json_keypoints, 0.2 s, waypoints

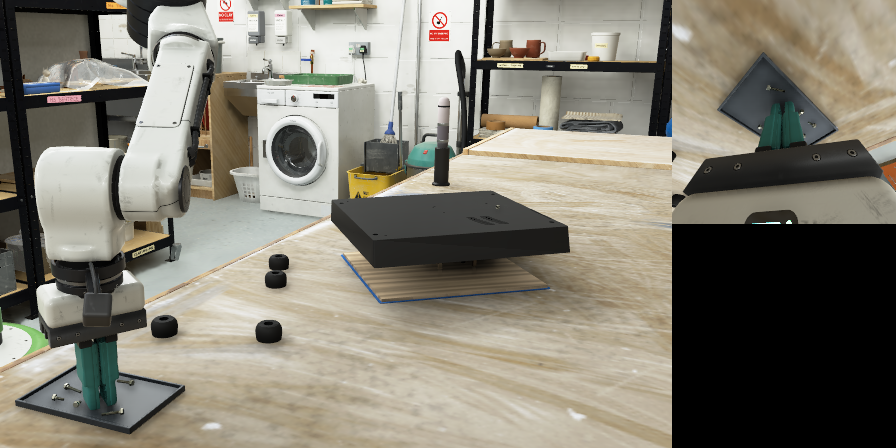R 728 -346 16, -4 3 -100, -49 -87 0, 6. Base. Camera 1252 -825 375, -44 86 -26, 89 45 0
{"arm": {"points": [733.3, -349.3, 135.5, 734.6, -334.9, 15.7, 721.8, -357.7, 15.7]}, "base": [0.0, 0.0, 0.000]}

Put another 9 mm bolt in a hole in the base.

{"arm": {"points": [733.5, -345.6, 150.2, 734.1, -334.9, 30.3, 724.4, -352.4, 30.3]}, "base": [-0.1, -0.3, 0.000]}
